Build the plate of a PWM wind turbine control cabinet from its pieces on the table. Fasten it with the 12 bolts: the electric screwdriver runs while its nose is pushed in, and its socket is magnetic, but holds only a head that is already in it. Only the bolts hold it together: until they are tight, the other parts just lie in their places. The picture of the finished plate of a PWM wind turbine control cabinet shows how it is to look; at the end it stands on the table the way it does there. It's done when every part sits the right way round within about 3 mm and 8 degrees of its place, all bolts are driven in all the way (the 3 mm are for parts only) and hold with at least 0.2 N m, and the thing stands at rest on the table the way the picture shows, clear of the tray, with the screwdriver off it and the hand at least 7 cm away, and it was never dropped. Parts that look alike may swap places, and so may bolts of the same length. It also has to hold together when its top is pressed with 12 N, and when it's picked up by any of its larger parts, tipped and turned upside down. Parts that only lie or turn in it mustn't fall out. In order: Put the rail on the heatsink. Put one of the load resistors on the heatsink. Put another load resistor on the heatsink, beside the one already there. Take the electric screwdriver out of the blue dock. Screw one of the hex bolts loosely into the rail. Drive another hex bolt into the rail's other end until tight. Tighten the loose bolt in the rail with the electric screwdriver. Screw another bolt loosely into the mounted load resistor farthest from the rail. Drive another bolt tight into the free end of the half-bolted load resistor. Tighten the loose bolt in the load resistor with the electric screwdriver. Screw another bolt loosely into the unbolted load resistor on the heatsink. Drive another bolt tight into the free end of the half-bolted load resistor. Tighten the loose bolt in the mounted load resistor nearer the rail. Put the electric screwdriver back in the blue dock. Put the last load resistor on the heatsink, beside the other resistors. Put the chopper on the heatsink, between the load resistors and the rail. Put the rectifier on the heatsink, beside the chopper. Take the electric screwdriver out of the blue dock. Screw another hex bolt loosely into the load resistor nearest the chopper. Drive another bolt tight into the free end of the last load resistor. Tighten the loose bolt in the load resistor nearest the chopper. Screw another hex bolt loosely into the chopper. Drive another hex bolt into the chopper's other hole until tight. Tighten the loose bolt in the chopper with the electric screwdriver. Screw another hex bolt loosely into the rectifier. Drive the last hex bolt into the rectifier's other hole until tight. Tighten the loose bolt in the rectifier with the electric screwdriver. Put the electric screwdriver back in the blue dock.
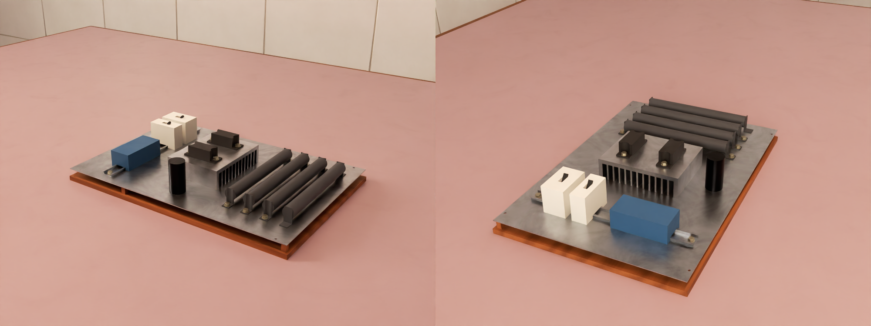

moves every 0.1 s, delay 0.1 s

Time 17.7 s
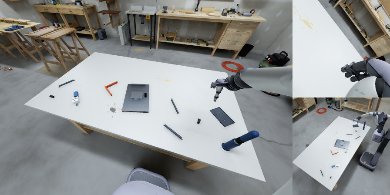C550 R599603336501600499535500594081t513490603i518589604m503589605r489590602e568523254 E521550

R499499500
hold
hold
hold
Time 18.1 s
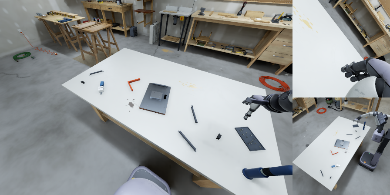C550 R618602315501600499552500585081t513490603i518589604m503589605r489590602e571523241 E532550

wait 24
E497500
E479500
E449500
E417500
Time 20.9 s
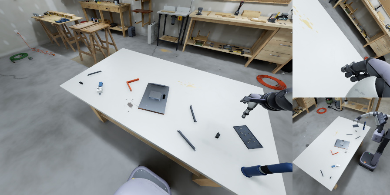C550 R614602320501600499549500587081t513490603i518589604m503589605r489590602e570523244 E529550

E399500
E400500
E423500
hold
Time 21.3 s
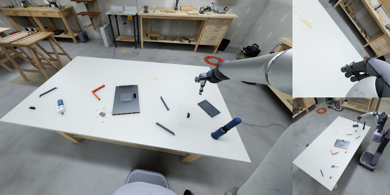C550 R570602357501600500510500599081t513490603i518589604m503589605r489590602e560523270 E506550

hold
hold
hold
hold
hold
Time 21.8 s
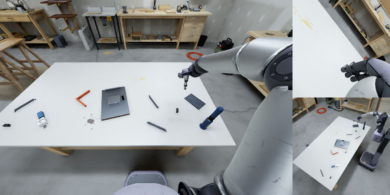C550 R556602364501600500500500600081t513490603i518589604m503589605r489590602e555523276 E500550

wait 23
B500502500
B501507500
B503513500
B504520500
B505526500
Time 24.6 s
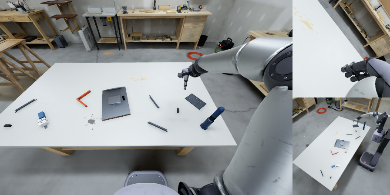C550 R556602364501600500500500600081t513490603i518589604m503589605r489590602e554523277 E500550

B505532500
B506538500
B508543500
B509548501
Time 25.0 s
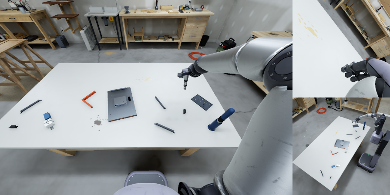C550 R556603364501600500500500600081t513490603i518589604m503589605r489590602e554523276 E500550

B509553501
B510557500
B511561500
B511564500
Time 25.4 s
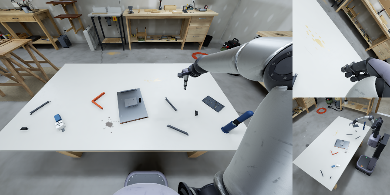C550 R556602364501600500500500600081t513490603i518589604m503589605r489590602e555523276 E500550

B511566500
B512568500
B513571501
B513572501
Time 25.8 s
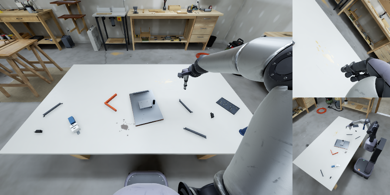C550 R556602364501600500500500600081t513490603i518589604m503589605r489590602e555523276 E500550

B513572500
B512571500
B512571500
B512570501
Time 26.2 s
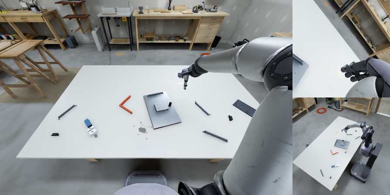C550 R556602364501600500500500600081t513490603i518589604m503589605r489590602e555523276 E500550

B512568501
B512565500
B511562500
B510559500
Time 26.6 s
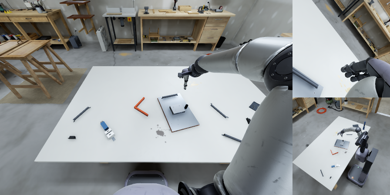C550 R556602364501600500500500600081t513490603i518589604m503589605r489590602e556523276 E500550

B510555500
B509551500
B508546500
B507541500
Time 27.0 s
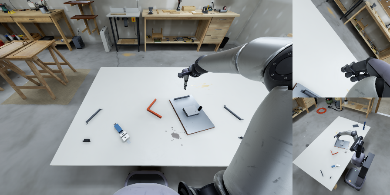C550 R556602364501600500500500600081t513490603i518589604m503589605r489590602e556523276 E500550

B506536501
B505530501
B504523500
B503517500
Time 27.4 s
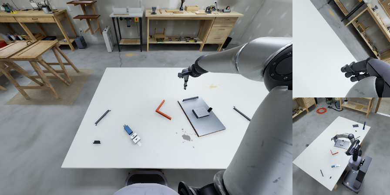C550 R556602364501600500500500600081t513490603i518589604m503589605r489590602e556523276 E500550

B502511500
hold
hold
hold
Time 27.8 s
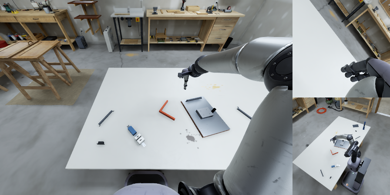C550 R556602364502600500500500600081t513490603i518589604m503589605r489590602e556523276 E500550

hold
hold
hold
hold
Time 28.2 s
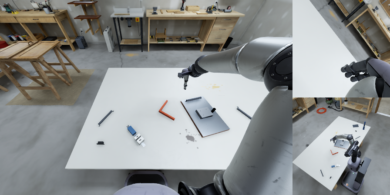C550 R556602364501600500500500600081t513490603i518589604m503589605r489590602e555523276 E500550

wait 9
R498500498500499500500
R494502496500496500500
R489505494500492500500
R483509490500487500500
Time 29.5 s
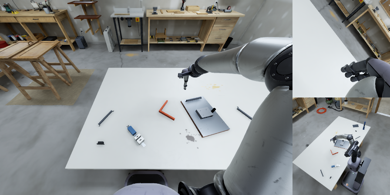C550 R556603364501600500498500600081t513490603i518589604m503589605r489590602e556523276 E500550

R477514487500482500500
R473517483500478500500
R470519482500475500500
R469520481500474500500
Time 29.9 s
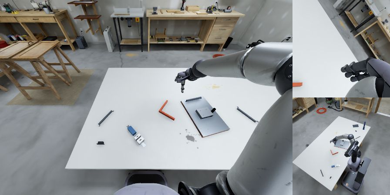C550 R550607360501600500481500598081t513490603i518589604m503589605r489590602e561524275 E500550

R468520480500474500500
R468520481500474500500
R468519482501474500500
R467520482500474501500
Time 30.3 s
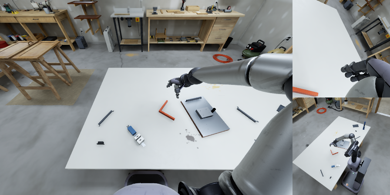C550 R540613354502600500454501589081t513490603i518589604m503589605r489590602e569528276 E500550

R466519482500474501500
R466520481500474501500
R467520481500474500500
R467520481500473500500
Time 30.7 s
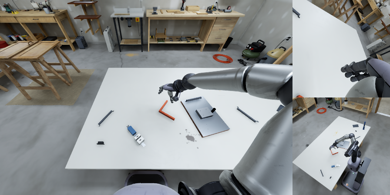C550 R530620349501600501431500572081t513490603i518589604m503589605r489590602e574535279 E500550

R467519482500474500500
R467519482500474500500
R467519481500474501500
R468519480500474501500
